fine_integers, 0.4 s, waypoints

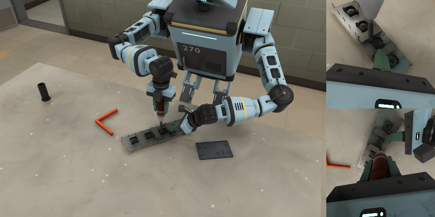R 538 -29 170, 1 -1 -100, -1 100 -1, 36. L 504 12 43, 1 -75 -67, -100 -1 -1, 0. Base. Camera 1352 357 921, -70 -32 -64, -42 91 0
53811,-2861,17028,-169,31329,-97,3625,50398,1215,4304,17357,-17177,7824,0,0,0,0

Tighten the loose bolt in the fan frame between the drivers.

53812,-2857,16397,-162,31357,-90,2668,50363,1288,3815,17424,-17215,7708,0,-2,5,1
